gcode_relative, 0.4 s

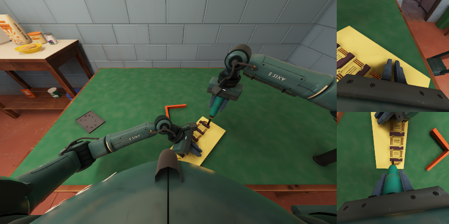R 456 -210 159, 0 0 -100, 50 86 0, 35. L 305 -131 27, -26 -73 -64, -94 34 -1, 9. Base. Head 0 48. Camera 107 0 508, 67 0 -74, 0 -100 0

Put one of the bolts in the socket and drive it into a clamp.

T1 G91 G1 X-0.1 Y0.1 Z3.9 A0.0 B0.0 C0.0 S0.9
T2 G91 G1 X0.0 Y0.0 Z0.0 A0.0 B0.0 C0.0 S9.3
